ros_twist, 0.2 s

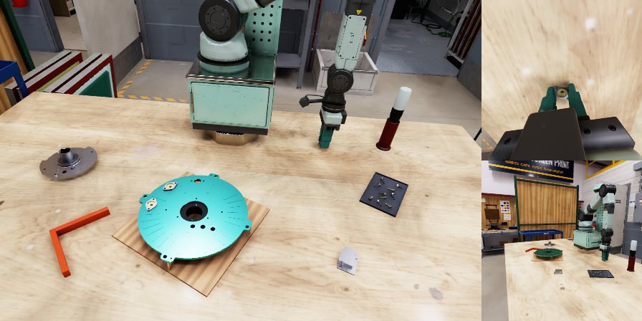R 54 311 23, 0 0 -100, 100 3 0, 26. Camera 916 107 600, -78 -6 -62, -11 99 3

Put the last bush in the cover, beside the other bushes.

twist: {linear: {x: 0.000, y: 0.005, z: 0.051}, angular: {x: 0.00, y: 0.00, z: 0.00}}
gripper: {position: 0.000}
